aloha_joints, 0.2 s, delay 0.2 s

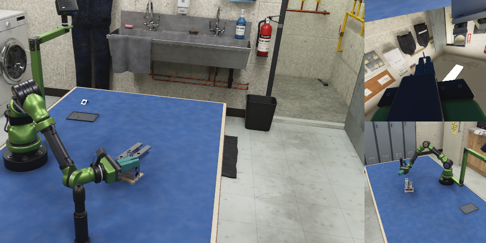R joints 53 50 17 101 62 90 7, 494 -130 146, 74 67 0, -67 74 7, 6. Camera 770 -1210 832, -10 90 -42, 99 14 6
[0.926, 0.881, 0.299, 1.759, 1.080, 1.579, 0.115, 0.06]

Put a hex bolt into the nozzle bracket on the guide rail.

[0.930, 0.865, 0.307, 1.805, 1.091, 1.573, 0.088, 0.00]
